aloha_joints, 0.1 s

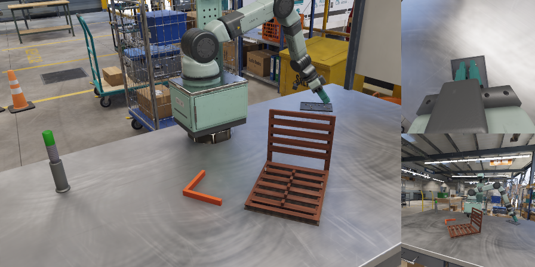R joints -86 66 8 88 -96 30 129, 74 591 42, 40 43 -81, 74 -67 1, 11. Camera 1164 -625 656, -80 40 -44, 47 88 -6
[-1.500, 1.151, 0.145, 1.536, -1.681, 0.520, 2.252, 0.12]

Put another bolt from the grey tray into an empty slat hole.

[-1.574, 1.170, 0.074, 1.573, -1.865, 0.574, 2.502, 0.12]
